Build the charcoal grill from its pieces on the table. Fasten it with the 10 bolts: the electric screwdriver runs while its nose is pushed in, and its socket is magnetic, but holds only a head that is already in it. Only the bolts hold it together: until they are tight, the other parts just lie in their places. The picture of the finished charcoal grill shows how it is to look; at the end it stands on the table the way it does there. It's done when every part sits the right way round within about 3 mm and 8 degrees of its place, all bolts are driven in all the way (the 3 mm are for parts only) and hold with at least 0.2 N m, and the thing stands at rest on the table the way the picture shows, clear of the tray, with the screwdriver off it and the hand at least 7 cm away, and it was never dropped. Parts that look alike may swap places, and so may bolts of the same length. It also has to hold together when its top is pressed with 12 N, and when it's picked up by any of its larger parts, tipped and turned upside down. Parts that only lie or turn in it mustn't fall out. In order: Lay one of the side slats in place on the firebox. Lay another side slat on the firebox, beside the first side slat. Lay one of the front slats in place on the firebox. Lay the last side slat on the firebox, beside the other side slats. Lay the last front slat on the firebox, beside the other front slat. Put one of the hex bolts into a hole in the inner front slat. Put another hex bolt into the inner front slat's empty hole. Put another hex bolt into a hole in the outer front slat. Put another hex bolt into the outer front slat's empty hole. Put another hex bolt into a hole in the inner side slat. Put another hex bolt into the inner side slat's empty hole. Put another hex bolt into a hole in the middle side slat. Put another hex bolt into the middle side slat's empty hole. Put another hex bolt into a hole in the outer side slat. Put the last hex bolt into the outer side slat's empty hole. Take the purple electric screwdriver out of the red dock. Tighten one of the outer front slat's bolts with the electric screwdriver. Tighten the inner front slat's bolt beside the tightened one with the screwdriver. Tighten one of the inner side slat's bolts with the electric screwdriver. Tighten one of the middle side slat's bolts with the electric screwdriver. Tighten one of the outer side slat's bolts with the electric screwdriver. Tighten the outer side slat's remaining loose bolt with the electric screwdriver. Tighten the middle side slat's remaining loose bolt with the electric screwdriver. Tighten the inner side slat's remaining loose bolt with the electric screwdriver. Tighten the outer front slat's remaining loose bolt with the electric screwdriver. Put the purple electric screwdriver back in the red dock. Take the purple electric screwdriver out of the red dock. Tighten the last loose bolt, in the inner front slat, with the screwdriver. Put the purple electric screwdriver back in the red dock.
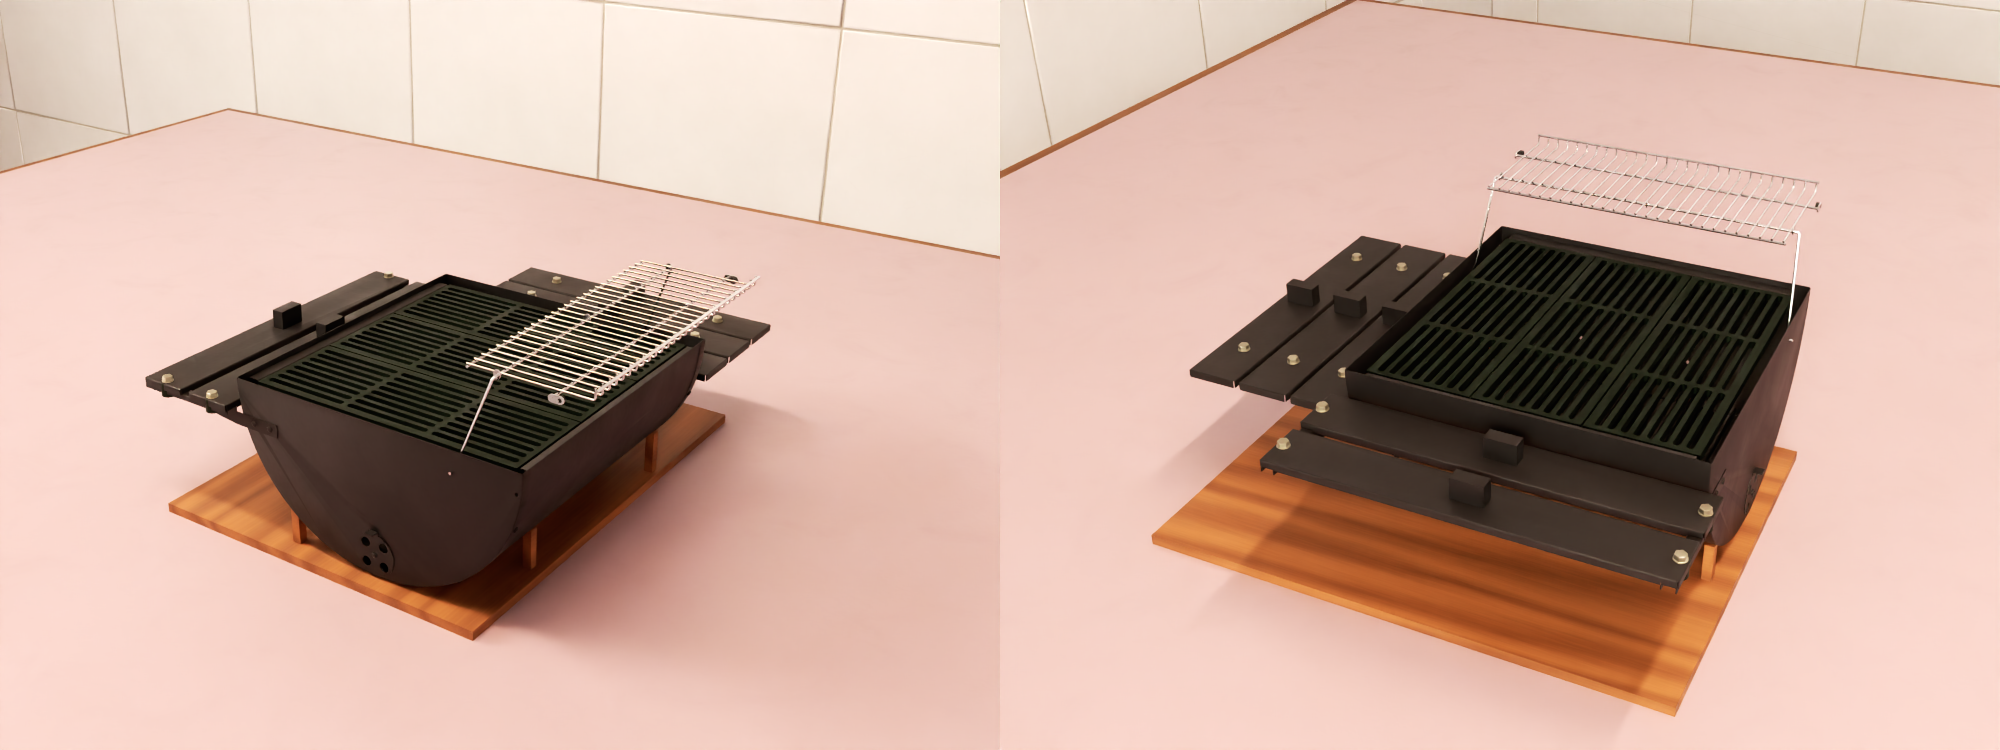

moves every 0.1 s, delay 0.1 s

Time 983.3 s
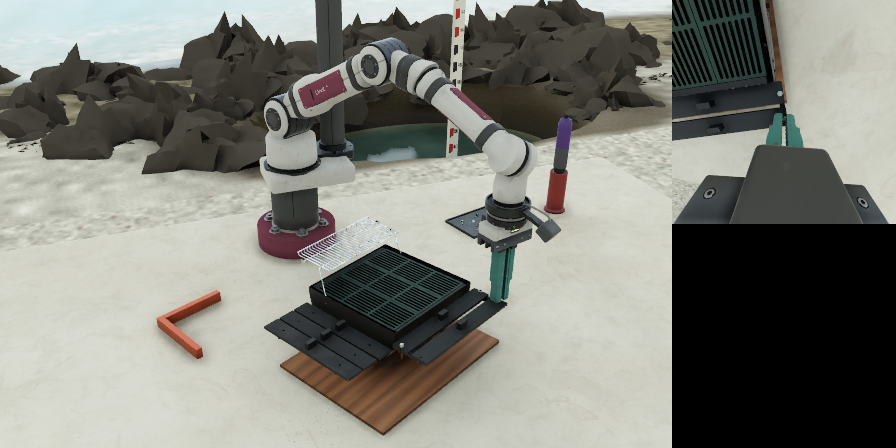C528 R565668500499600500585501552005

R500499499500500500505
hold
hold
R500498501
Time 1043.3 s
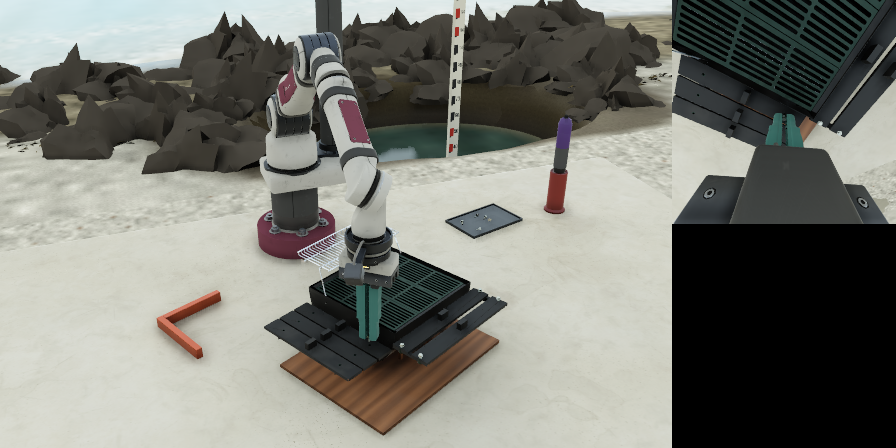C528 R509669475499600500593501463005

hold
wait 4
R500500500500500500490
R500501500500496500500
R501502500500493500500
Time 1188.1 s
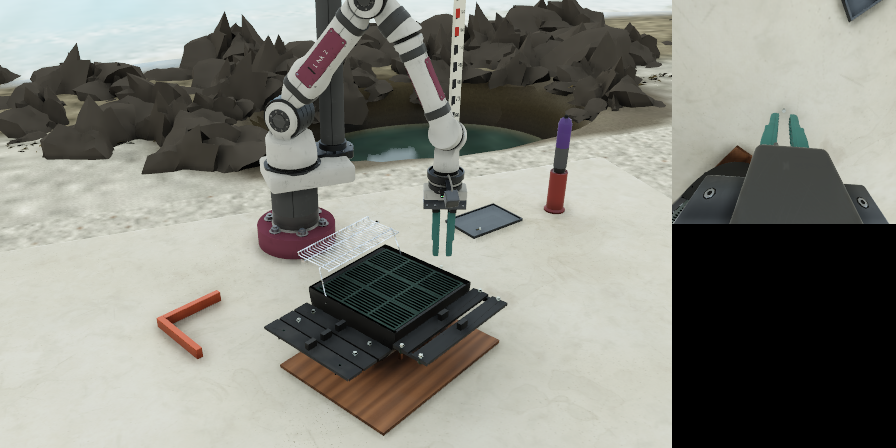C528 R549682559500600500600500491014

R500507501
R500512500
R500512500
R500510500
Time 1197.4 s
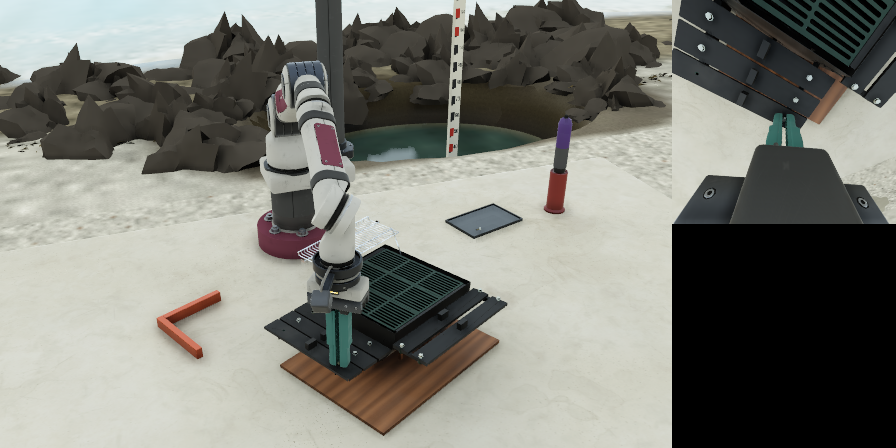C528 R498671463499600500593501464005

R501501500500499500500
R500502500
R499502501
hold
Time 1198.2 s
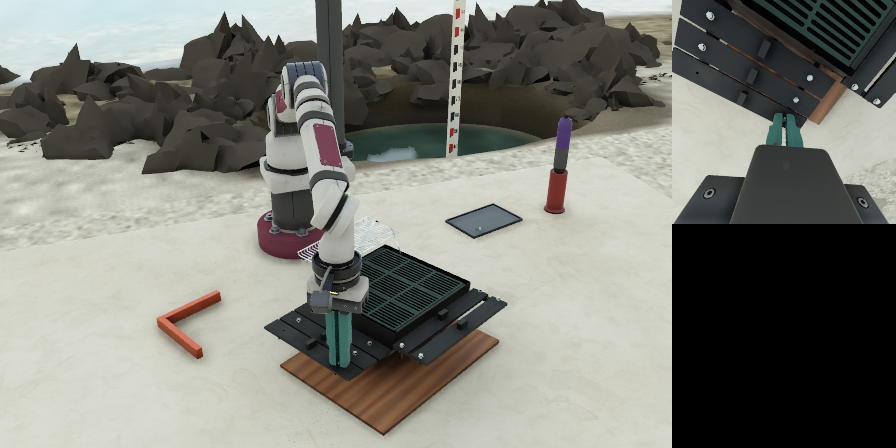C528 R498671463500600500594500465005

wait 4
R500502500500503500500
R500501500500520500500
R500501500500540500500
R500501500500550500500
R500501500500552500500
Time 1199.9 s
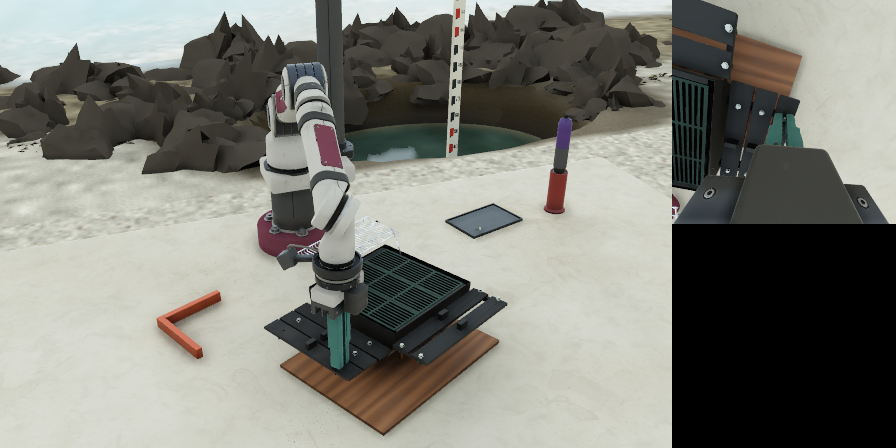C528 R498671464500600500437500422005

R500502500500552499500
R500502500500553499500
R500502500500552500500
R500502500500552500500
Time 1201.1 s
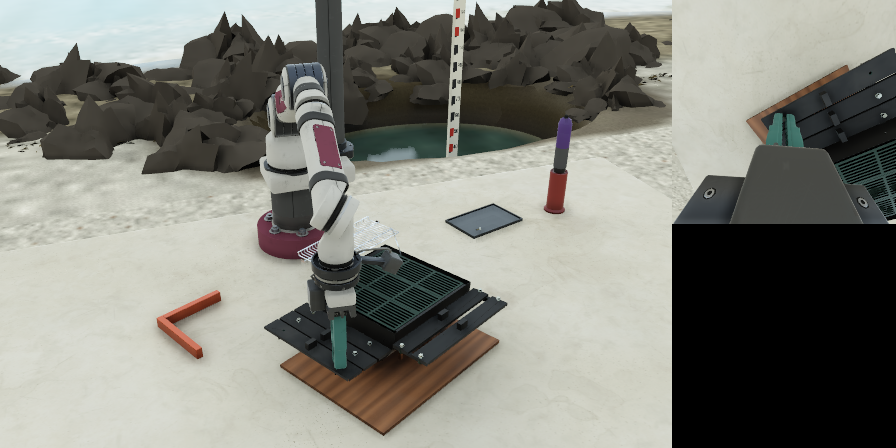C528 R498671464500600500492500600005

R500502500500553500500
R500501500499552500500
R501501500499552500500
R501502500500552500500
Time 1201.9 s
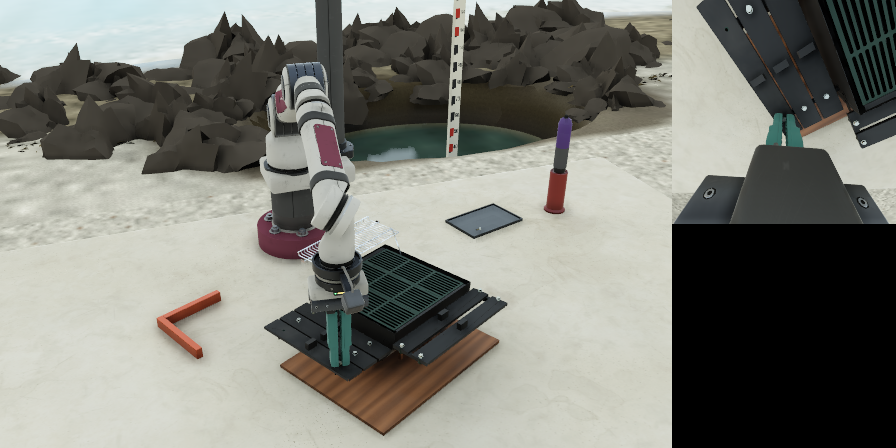C528 R498671463499600500600501507005

hold
hold
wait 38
R500498500500500499515
R500498500500500499505
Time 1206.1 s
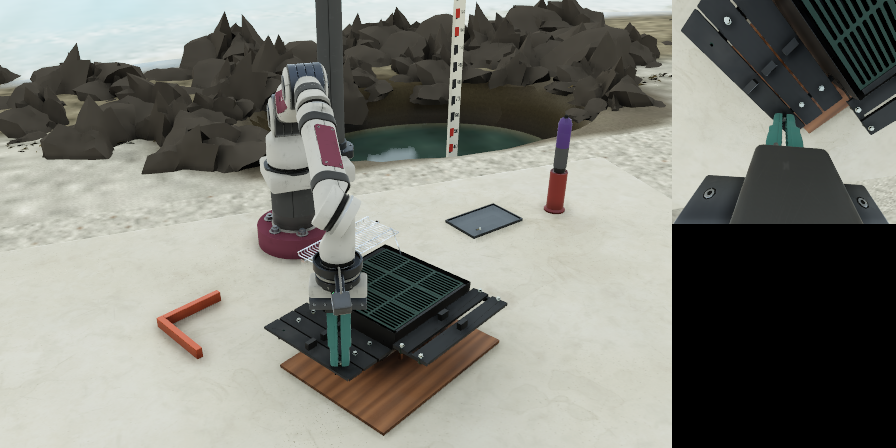C528 R498671463499600500600501496005

hold
hold
hold
hold
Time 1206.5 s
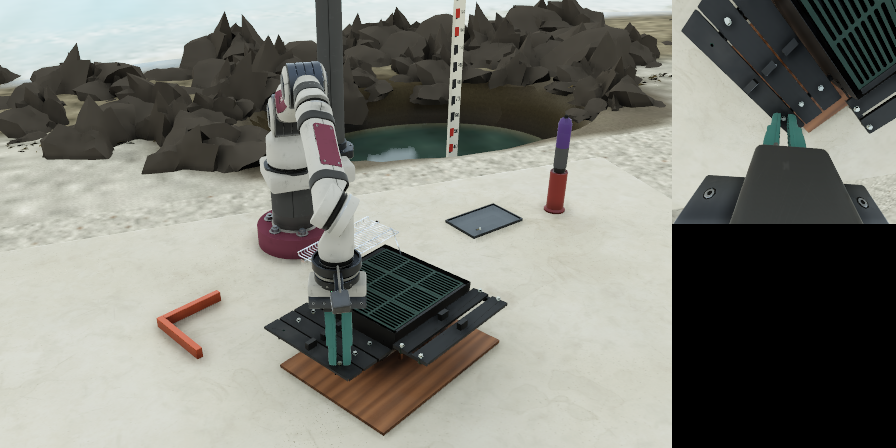C528 R498670463500600500600500496009

R501496501
R501487502500498500500
R504481508500494500500
R509482517500488500500
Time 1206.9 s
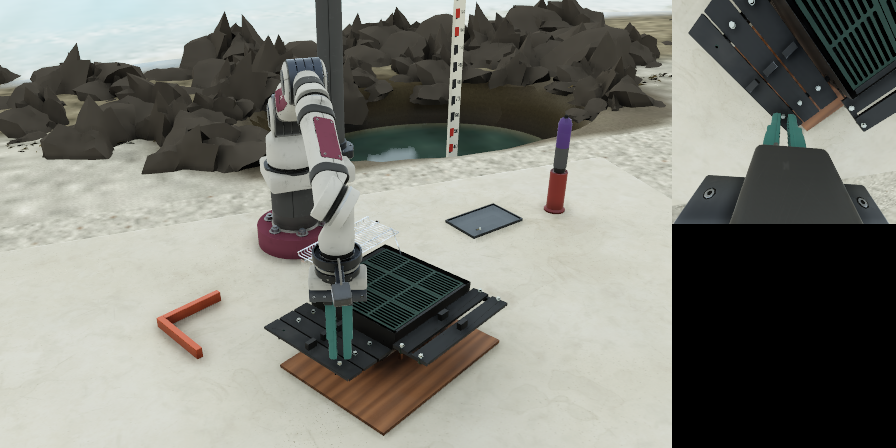C528 R499667464500600500600500499009

R515485526500483500500
R520488534500478501500
R521490538501474501500
R522492540502473500500
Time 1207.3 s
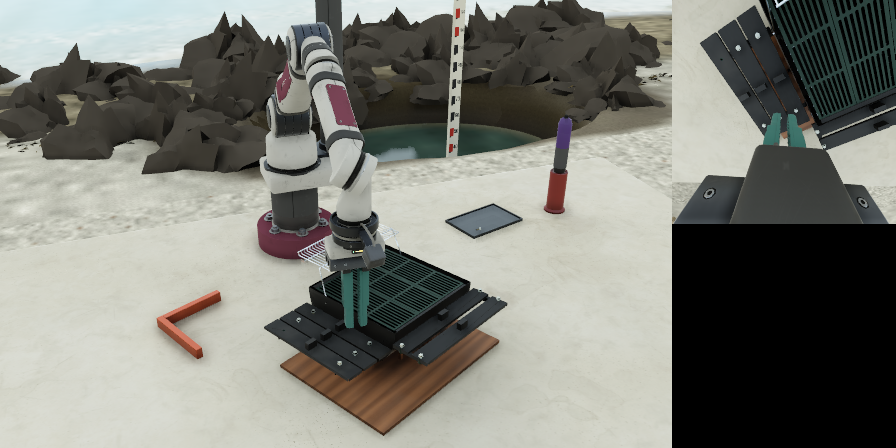C528 R506661477499600499596501527009

R523495540501473500500
R523497541501472500500
R523498541502472500507
R523499542502472500500
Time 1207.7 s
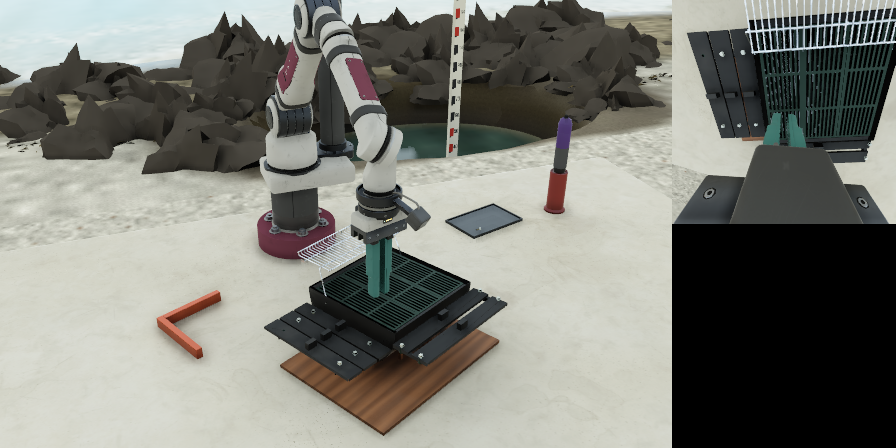C528 R516658494499600498577502563009

R523499541501472500500
R523500541501472500500
R523501541502472500500
R523503541502473499500
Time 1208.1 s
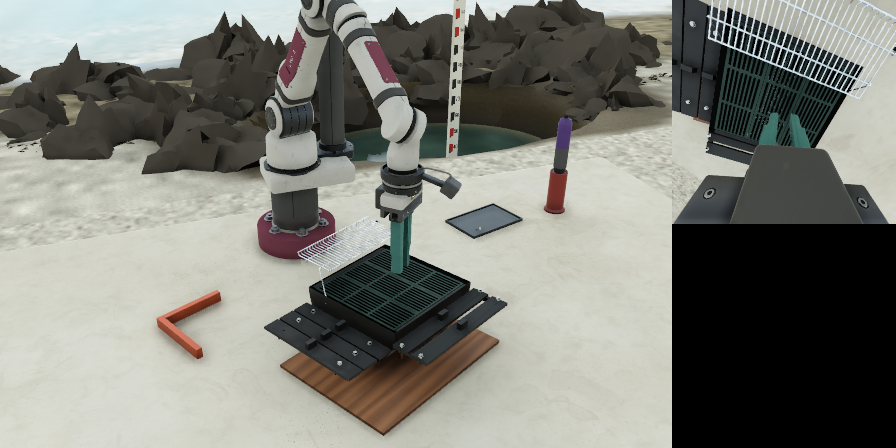C528 R526658512499600498545502589016

R523504542501473499500
R523503542501472500500
R524503542502472500500
R524504541502472500500
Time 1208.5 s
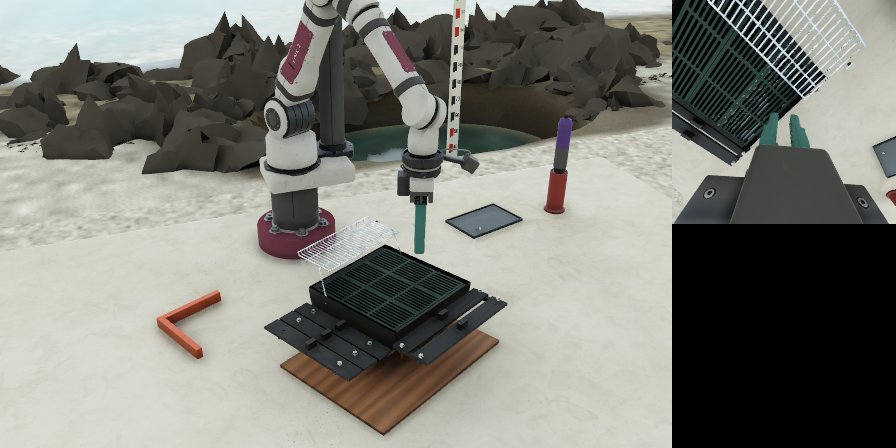C528 R536659530499600498505502600016

R523504541501472499500
R523505541501473499500
R523506540502473500500
R523507540502472500500
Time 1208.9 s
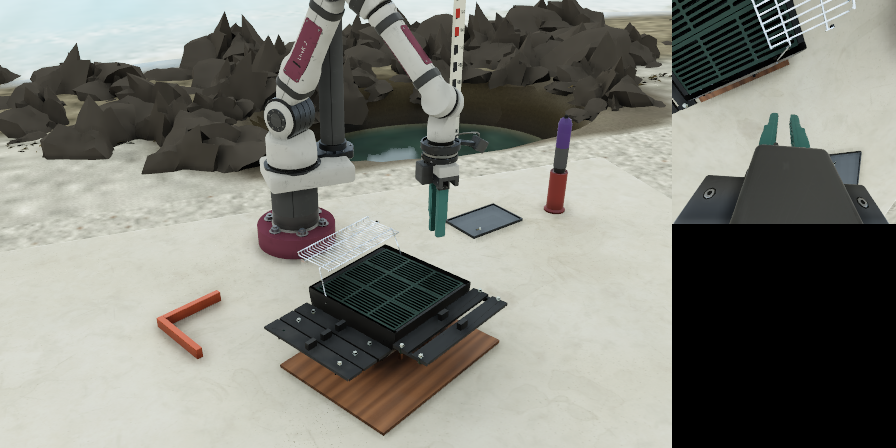C528 R545662548500600498464502593016

R523508540502473499500
R523508541501473499500
R524509541501473500500
R525510542502473500500
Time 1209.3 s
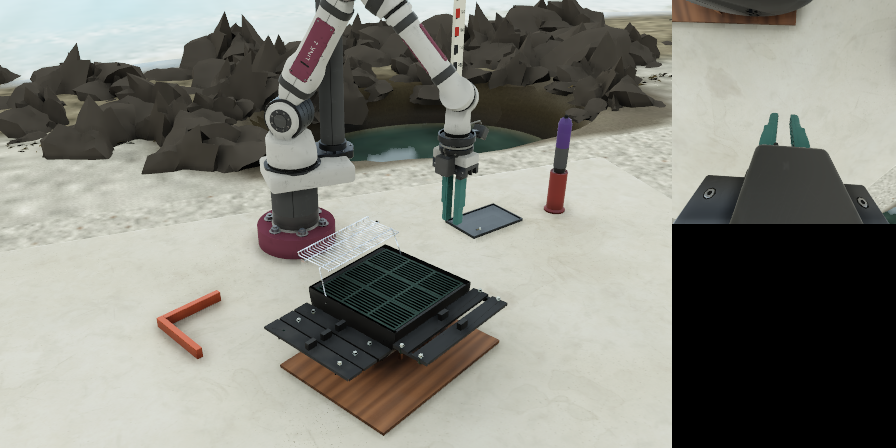C528 R555665565500600498430501571016

R524512542502473499500
R523513541501473499500
R522514540501474499500
R521516538502475499500
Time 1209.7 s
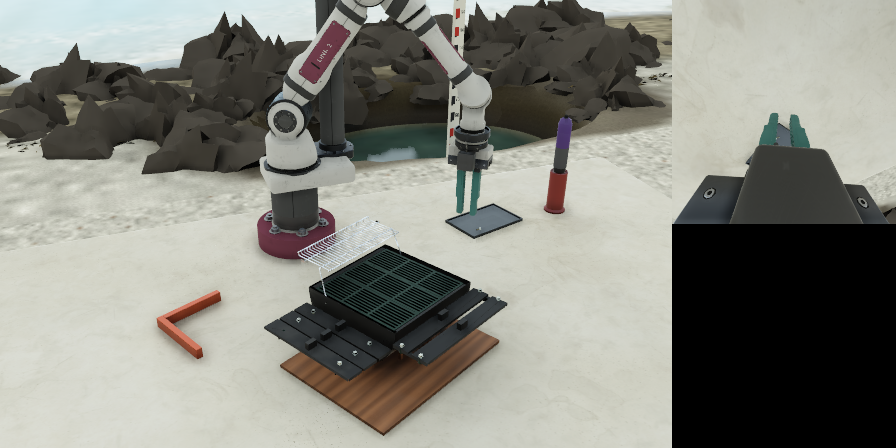C528 R565670583500600498408500538016

R519518534502477499500
R516520530501481499500
R513521524501485499500
R509522517501489500500
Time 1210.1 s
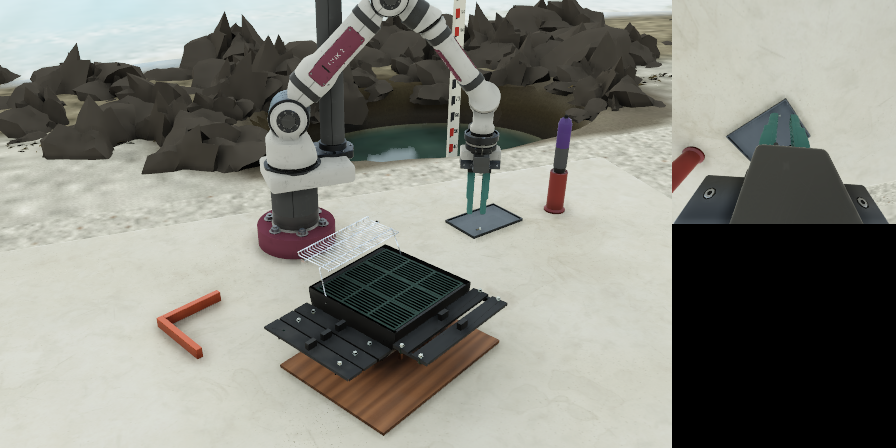C528 R573679598500600499400500505016

R506521511501493500500
R504518505501496499500
R501513501
R500507500
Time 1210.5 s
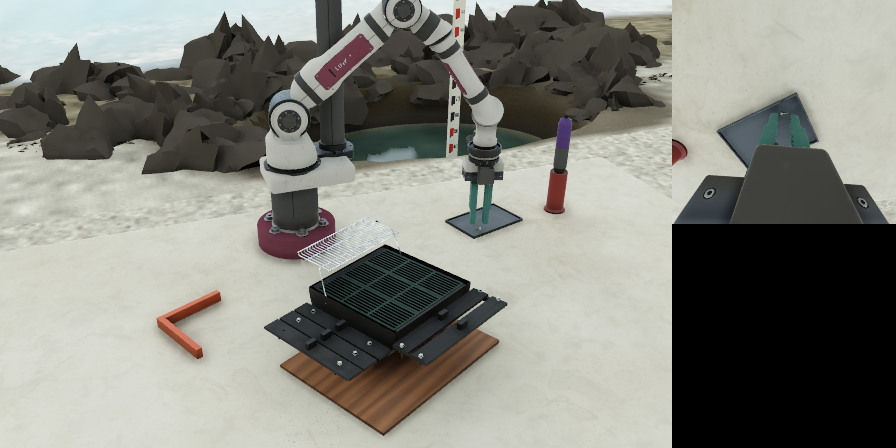C528 R575687601500600500400500498016

hold
hold
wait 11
R500501500
R500504500
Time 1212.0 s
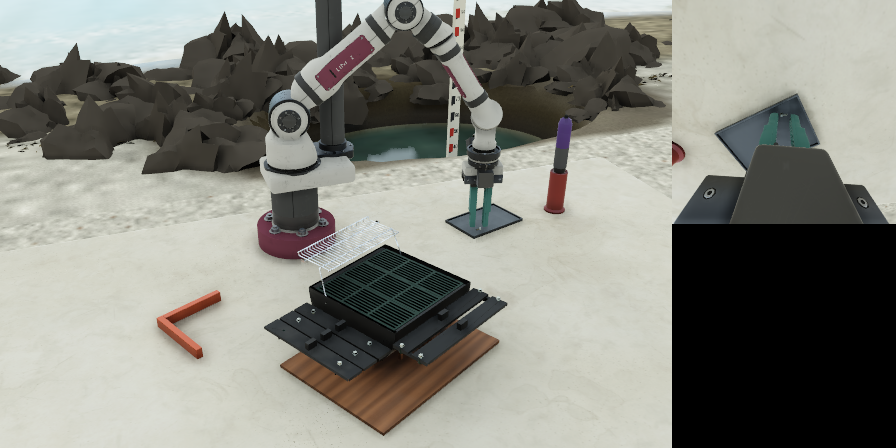C528 R575688601501600500400501498016

R501506500
R501505500
R501503500
R500502500
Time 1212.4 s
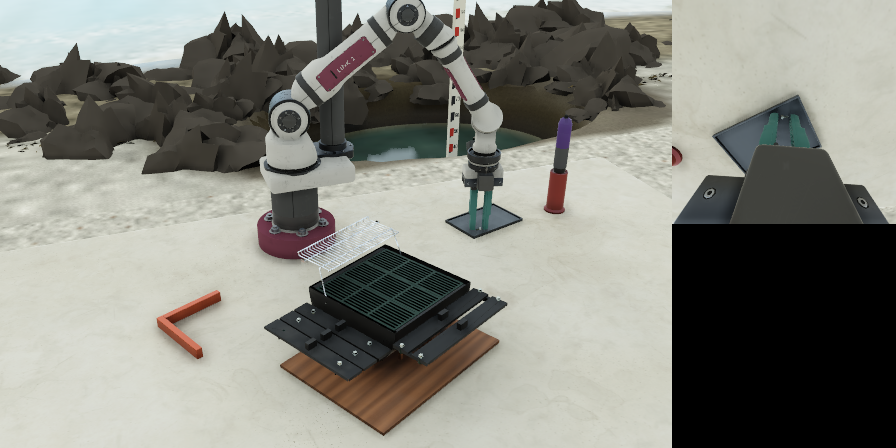C528 R575690601500600500400500498016

hold
R500501500
R500500500500500500496
R500500500
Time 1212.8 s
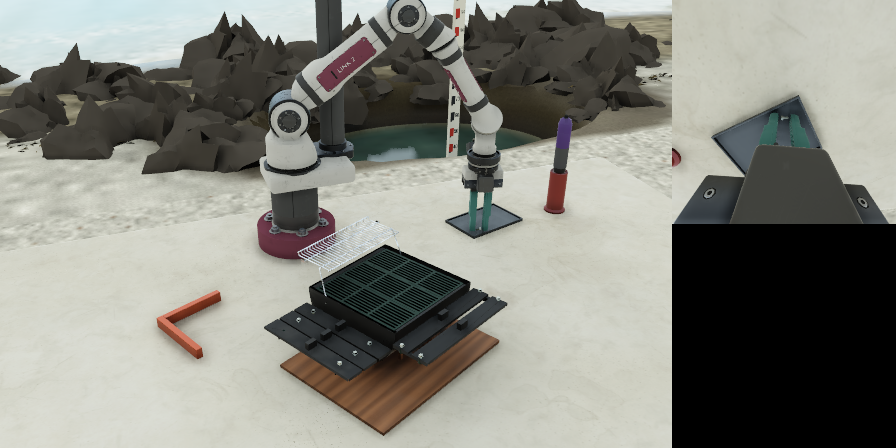C528 R575690601501600500400501498016

hold
R500500500500500500496
R500500500500500500497
hold
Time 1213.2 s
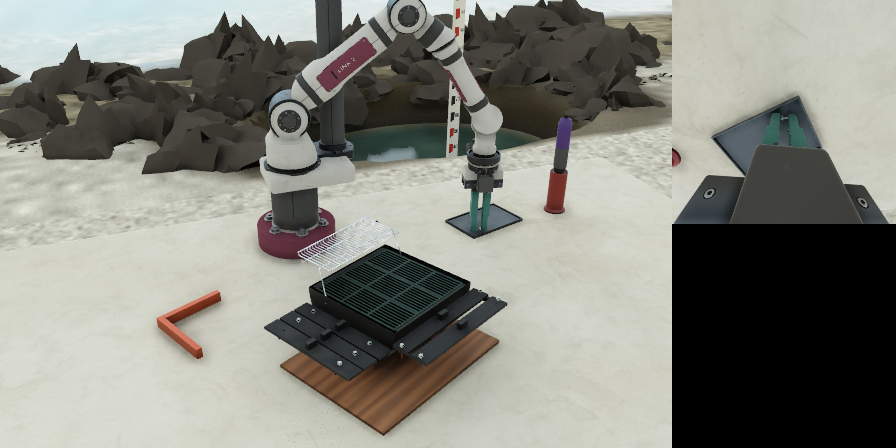C528 R575690601501600500400501498011

R500500500500500500497
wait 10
R500497500500498500500
R500493500500495500500
R499492501500489500500
R498493502500483500500
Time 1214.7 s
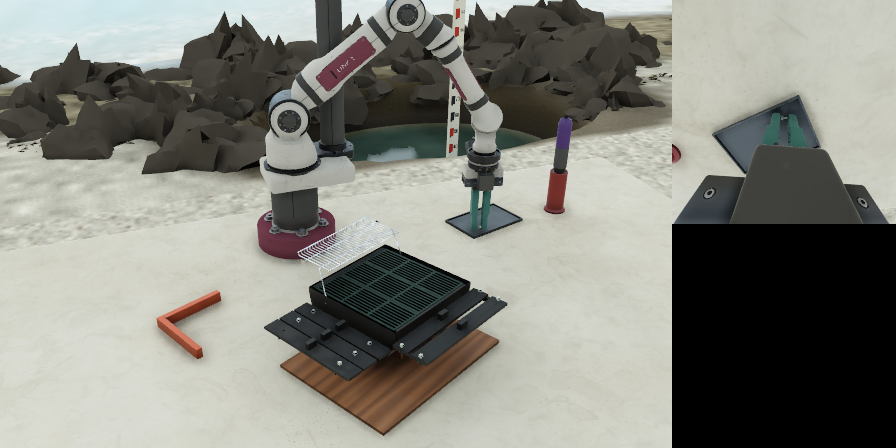C528 R575689601501600500400501495011

R498496503500480500500
R499499503500479500500
R499501502500480501500
R499503502500483501500
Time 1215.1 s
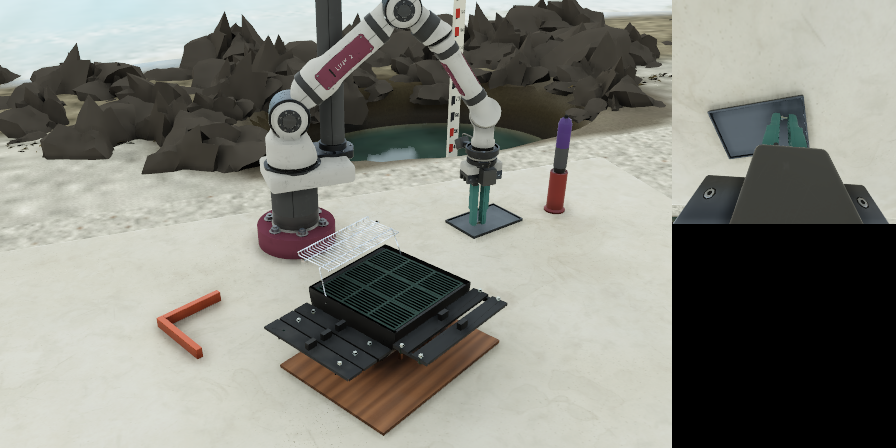C528 R574687602501600500406501467011

R499506502500488500500
R499508501500493500500
R500506500500497500500
R500504500
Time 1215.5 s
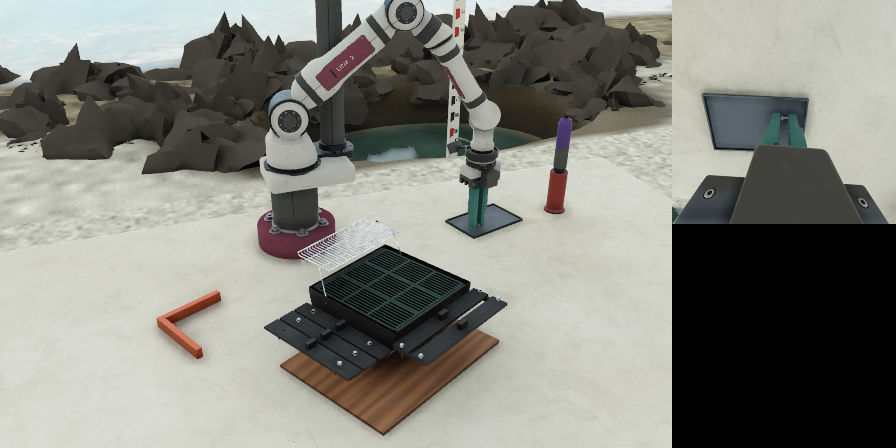C528 R574689602500600500414500449011

hold
R500501501
hold
R500501500
hold
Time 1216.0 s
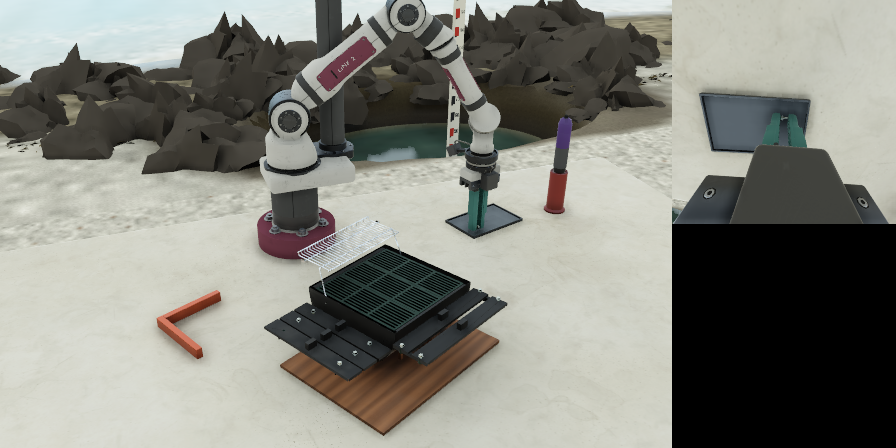C528 R574690602500600500414500449011

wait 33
R500501500500500500507
hold
hold
hold
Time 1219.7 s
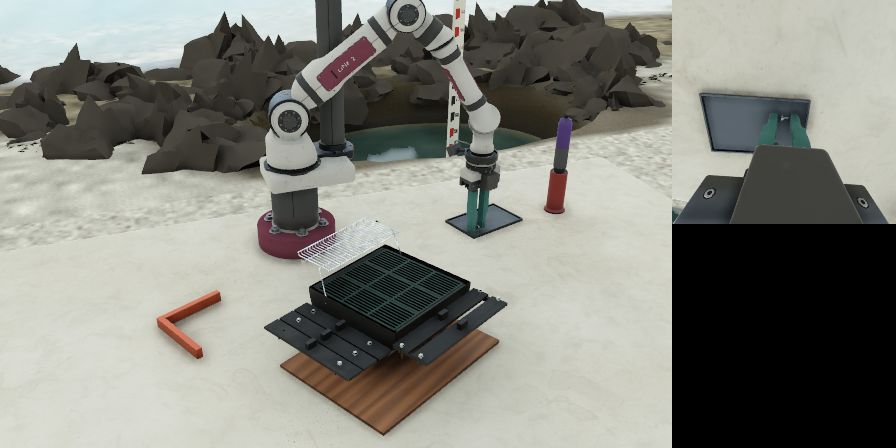C528 R574690602500600500414500449018

R500500500
R500494500499503500500
R500488500499507500500
R501488500498516500500
R501491500497525501496
R501494500496532501500
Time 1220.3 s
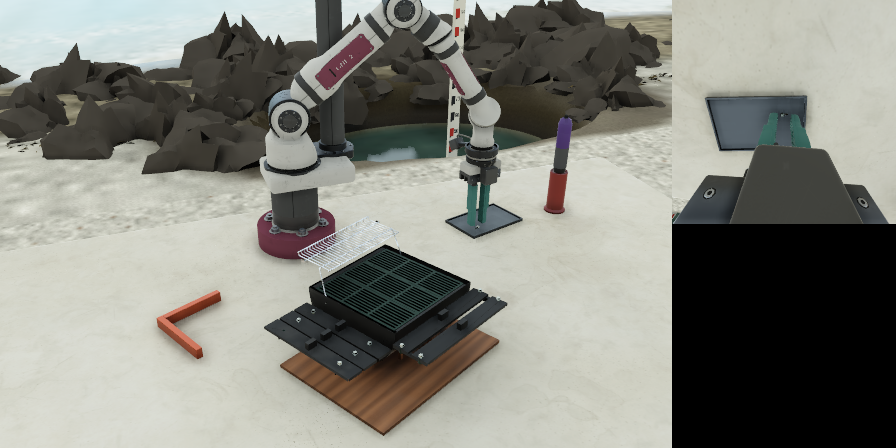C528 R574687602500600498408500460018

R501496499496537501500
R502496500496539501500
R502497500495540501500
R502498500495539501500
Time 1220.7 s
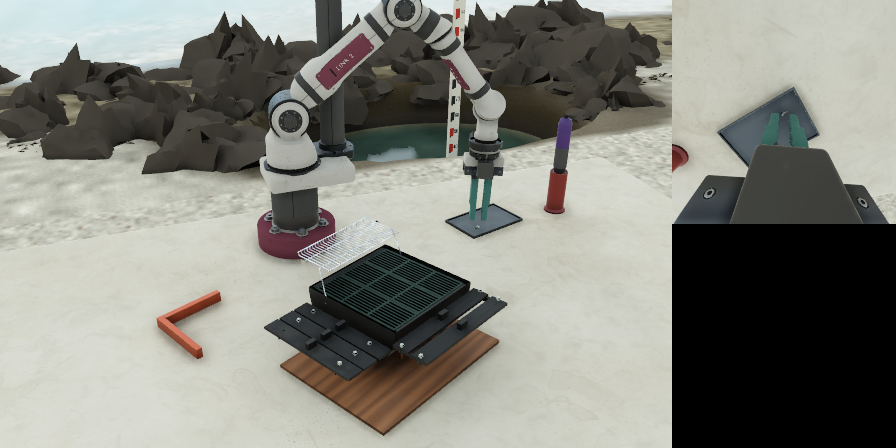C528 R575684602496600493401497513014

R501499500496537501500
R501500500496533501503
R501501500496529501500
R501502500497525500500
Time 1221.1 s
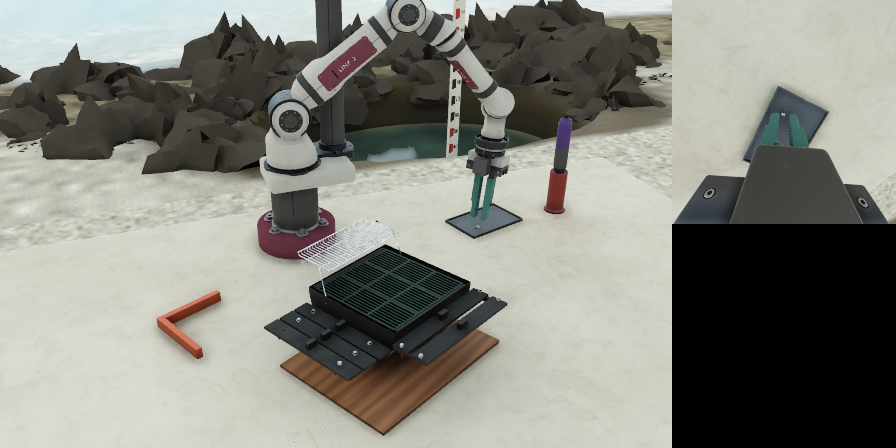C528 R575684602489599490423498563015

R500504500497521500495
R500507500498514500500
R501510500499507500500
R500507499
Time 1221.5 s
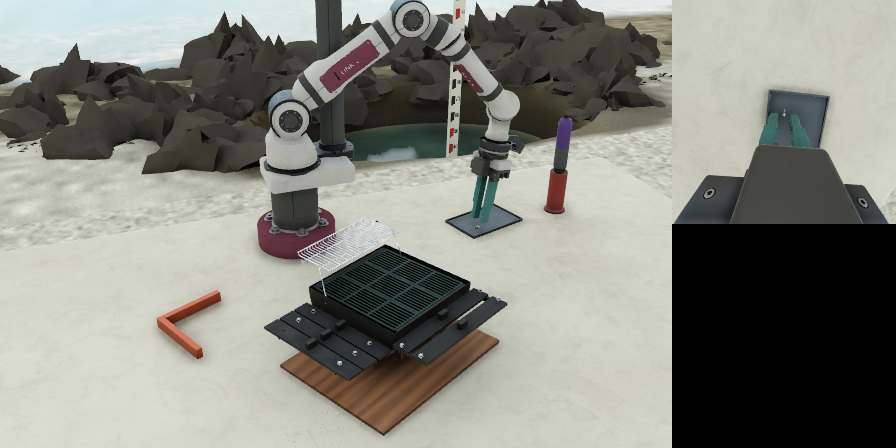C528 R576686602486598490446501584015

hold
R500500500
hold
hold
hold
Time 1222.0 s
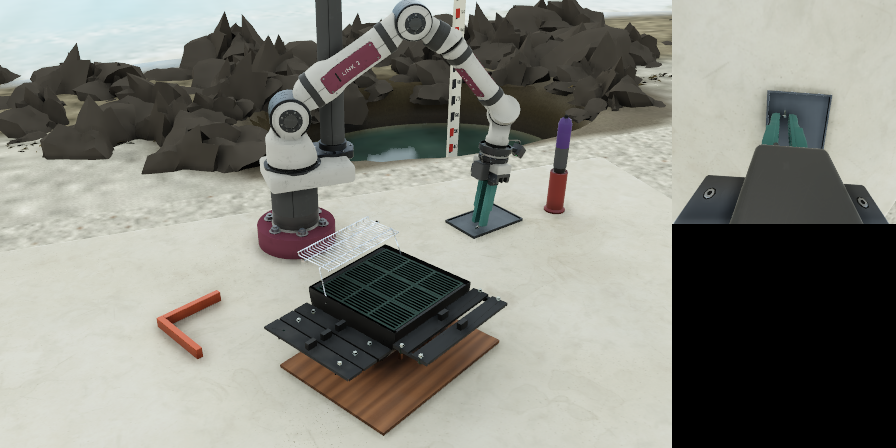C528 R576687602485598490448501585012

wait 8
R500501500
R500504500
R500506500
R500506500
R500504500500501500500
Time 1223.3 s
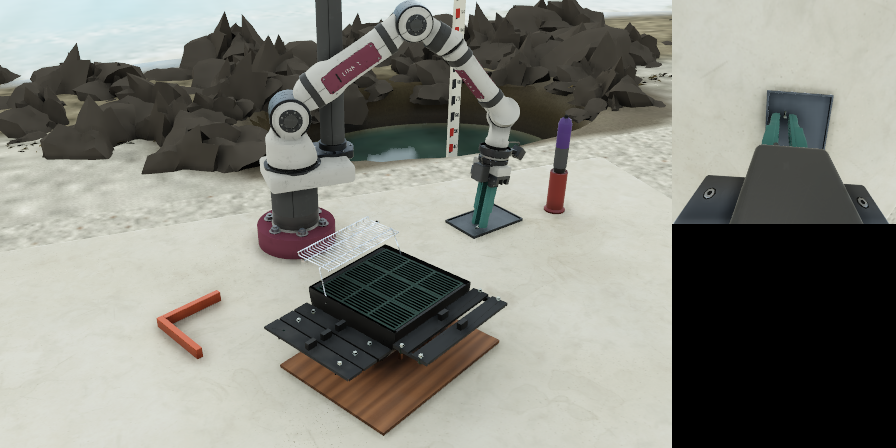C528 R576689602485598490448501585012

R500502500
hold
R500501500500500500495
hold
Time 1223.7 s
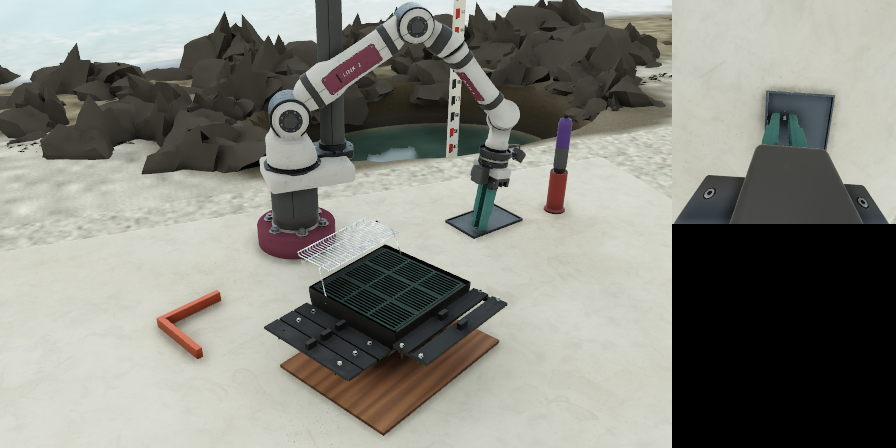C528 R576690602485598490448501586012

hold
R500501499500500500497
hold
R500501500
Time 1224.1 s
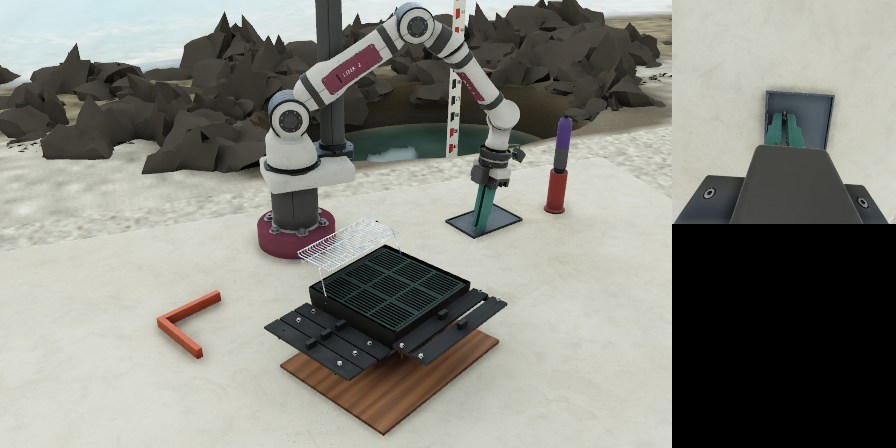C528 R576690602485598490448501586006

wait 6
R500500500
R500493500500498500500
R499484499500495501500
R496482495500486505500
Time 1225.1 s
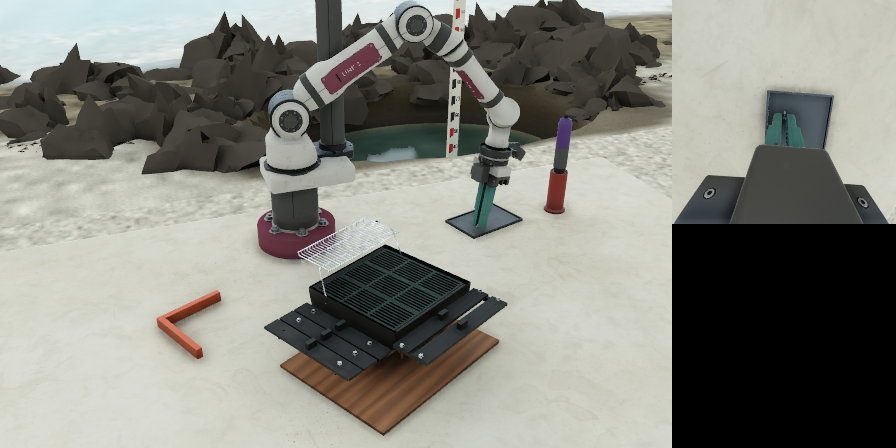C528 R576688602485598490446501584006

R493484491500476508500
R490488487500468512500
R489491485501463514500
R489493484502461516500
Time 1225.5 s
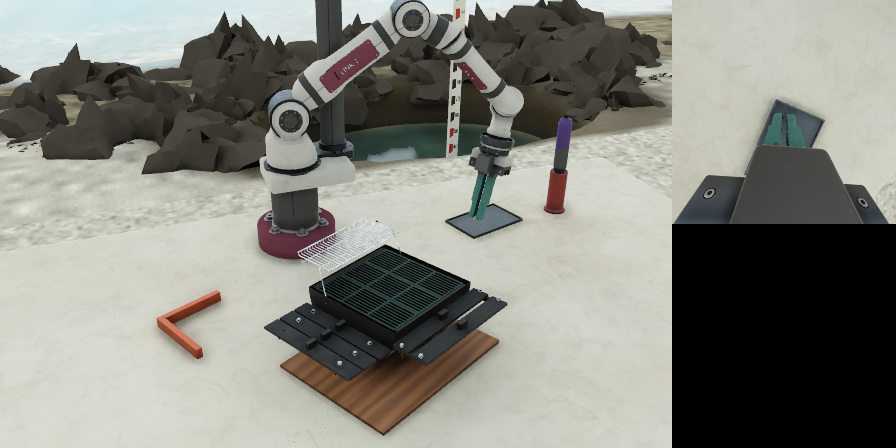C528 R572681598477596483419491557006

R489494484502460518500
R489496483503460519500
R488497483504462520500
R488498483505463521500
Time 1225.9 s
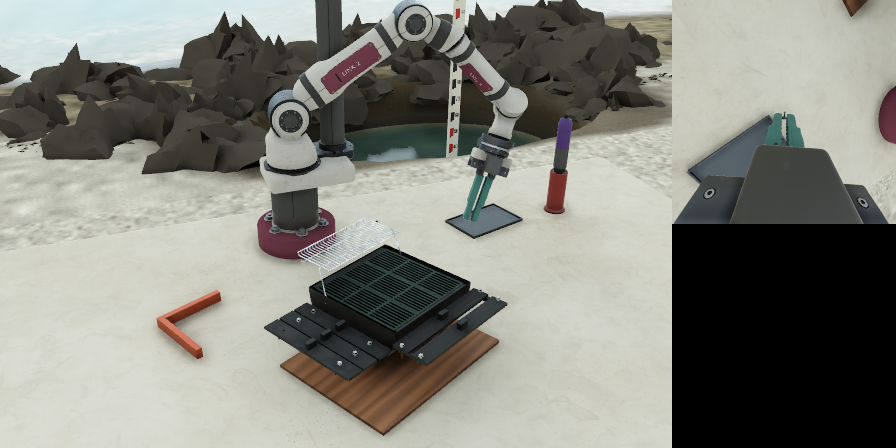C528 R567679591467590471406466501006

R488498483506463522500
R489498482507464523500
R489499482508464524500
R488499482508465526500
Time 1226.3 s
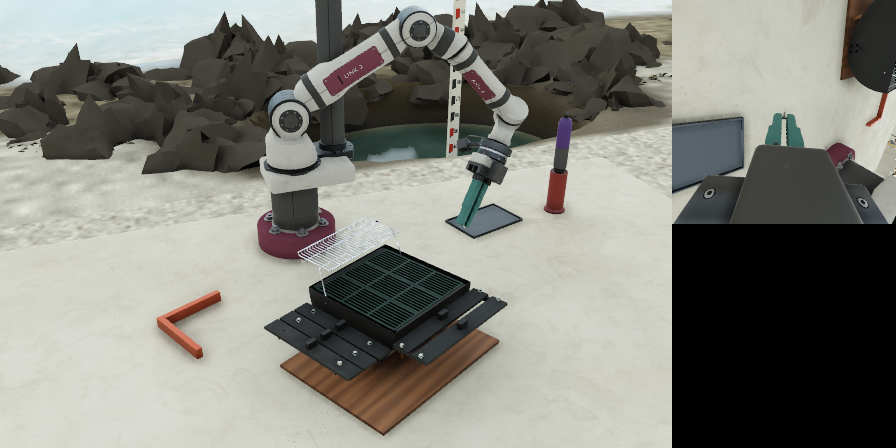C528 R562678583458581459436441450006

R488499481508467527500
R489500481509468527500
R489502481510469528500
R489502481510470530500
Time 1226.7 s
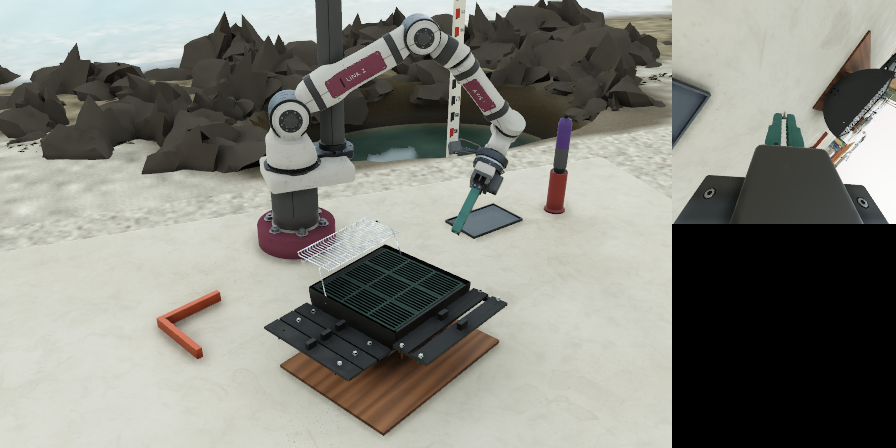C528 R557678574452569446495437423006

R490503481510471531500
R490504482510473530500
R490504484510476529500
R491505485509479527500
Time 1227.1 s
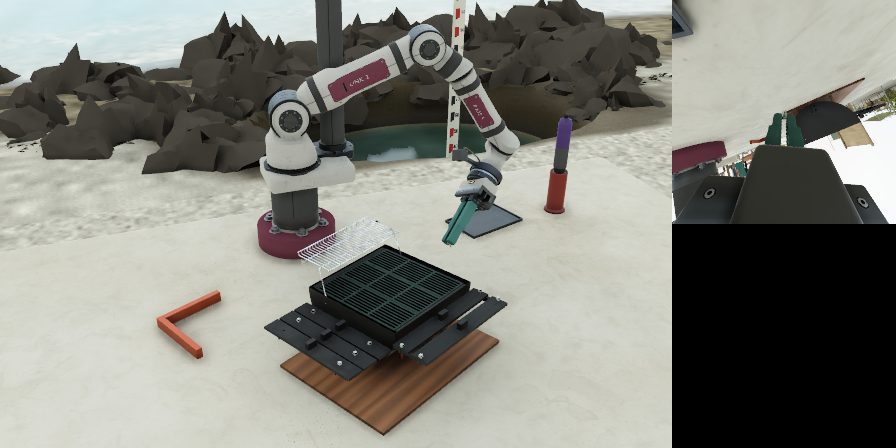C528 R552679566448556435552460424006

R492506486508482525500
R494508489507485521500
R495511492506488517500
R497513495504493511500
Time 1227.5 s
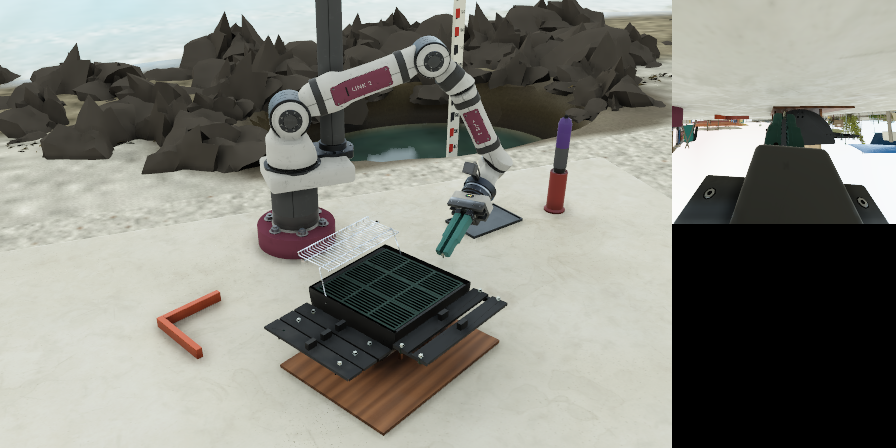C528 R549683561448545428578493438006

R500514498501497505500
R501511500
R500506501
R500504501
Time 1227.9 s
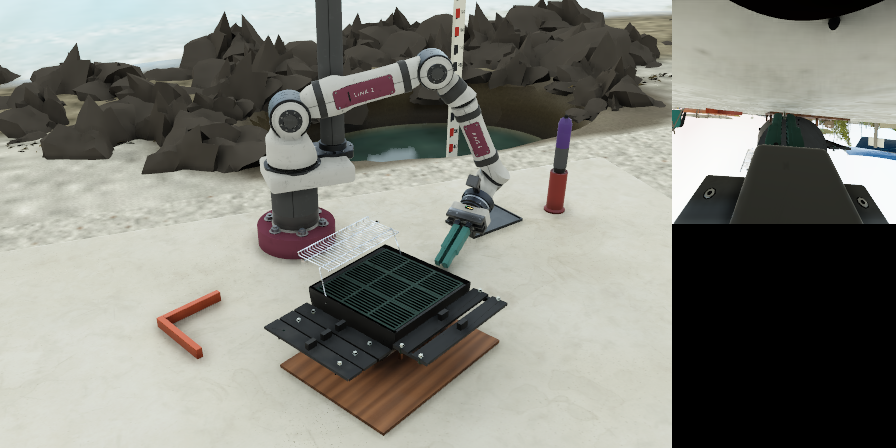C528 R549688560447543426581500442006

R500503500
hold
R500502499
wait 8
R500502499501500500508
hold
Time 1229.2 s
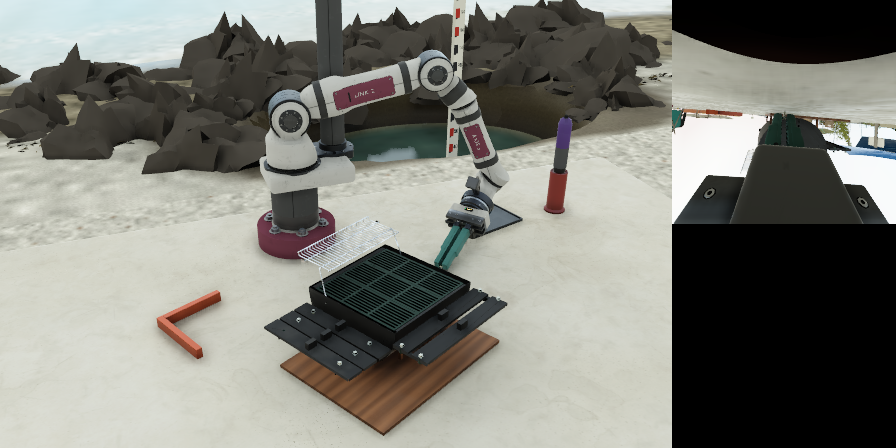C528 R549688560447542426581500442006

hold
hold
R500498500
R501491501501499499500
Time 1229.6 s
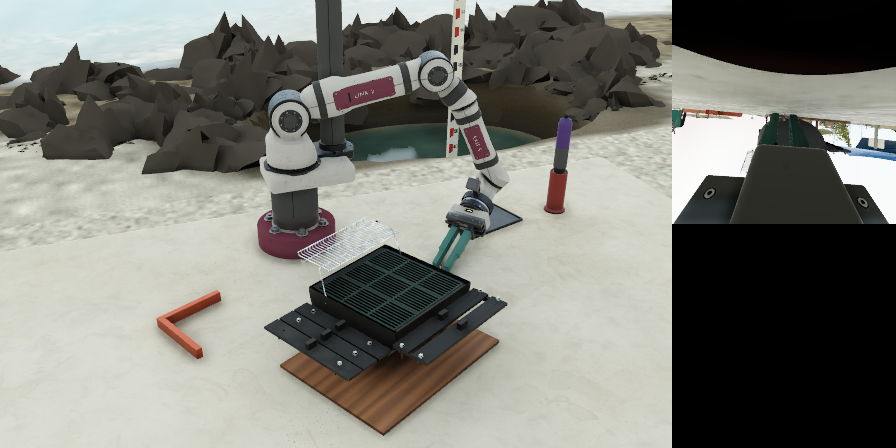C528 R549689560447543427581500442014

R502485502504498498500
R501487502509496497500
R501491501514494495500
R500493500518492494500
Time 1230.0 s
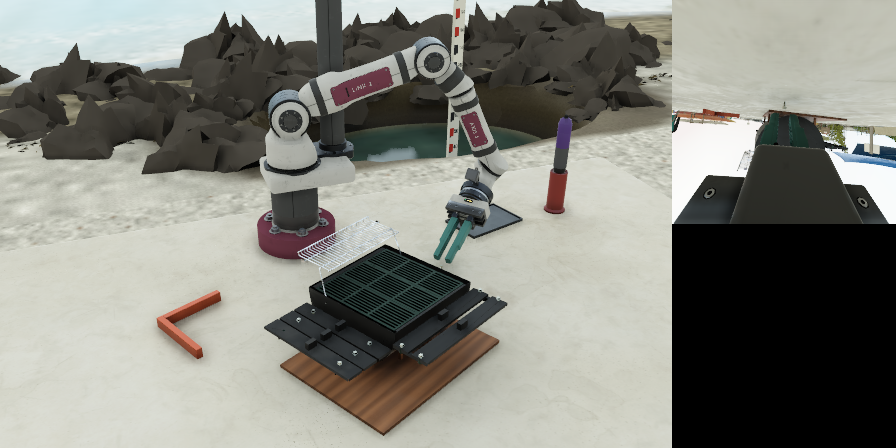C528 R549684560452550428583502445014

R500494501522491493500
R500495501525490491500
R499495500527489490500
R499495500528488490500
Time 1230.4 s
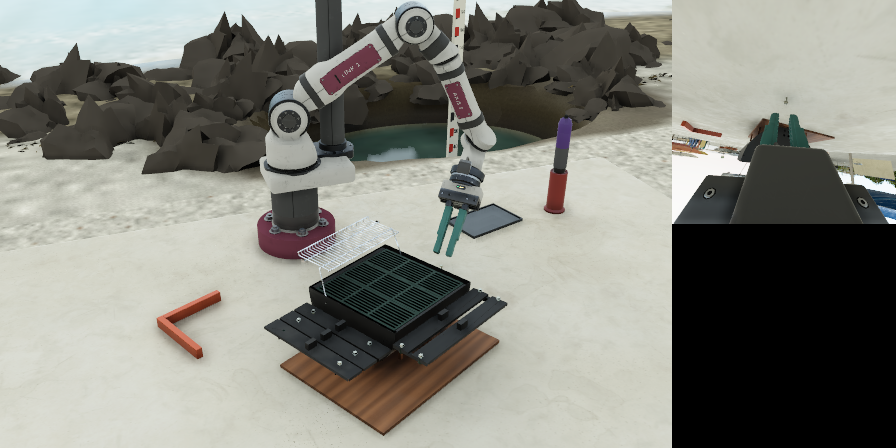C528 R549682560468576443591507459014

R500496501527488491500
R500498500524490492500
R500499499521492493500
R501500500516493494500
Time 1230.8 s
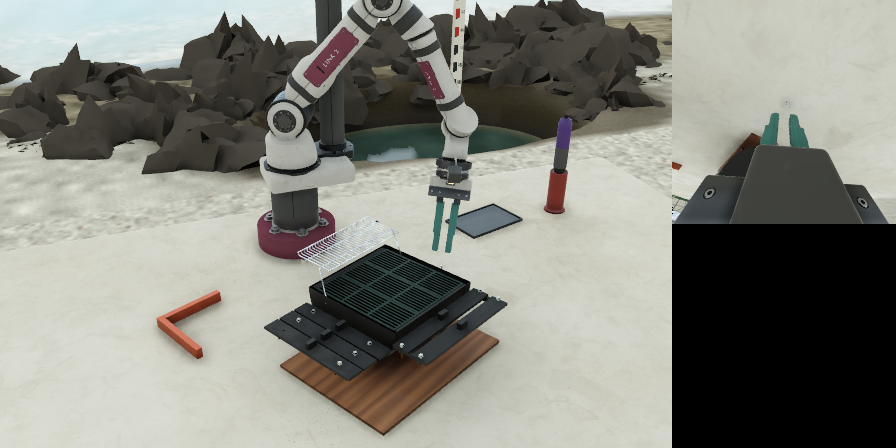C528 R549680560488596474597506478014

R501501500512494495500
R500502500510495497500
R500502501508497497500
R500504501506498498500
